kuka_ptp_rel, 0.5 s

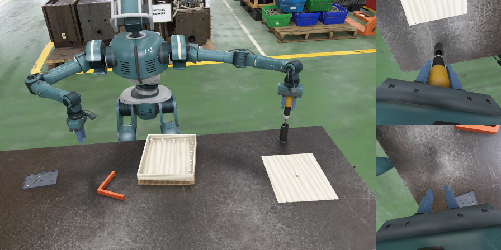R joints 69 62 -73 114 -100 93 -34, 410 -274 150, 0 -1 -100, 100 -9 0, 29. L joints 54 79 -37 47 -107 98 -61, 346 722 202, -1 0 -100, -42 -91 0, 36. Torso joints 389. Base. Camera 1710 175 1035, -84 3 -55, 7 100 -4

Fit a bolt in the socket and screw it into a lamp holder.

R: PTP_REL {A1 -0.82, A2 -0.17, A3 0.38, A4 -3.29, A5 -0.50, A6 -0.60, A7 7.18}
R: GRIP(18.7)
L: PTP_REL {A1 17.14, A2 -2.60, A3 0.48, A4 0.77, A5 -11.70, A6 13.79, A7 -0.27}
L: GRIP(0.2)
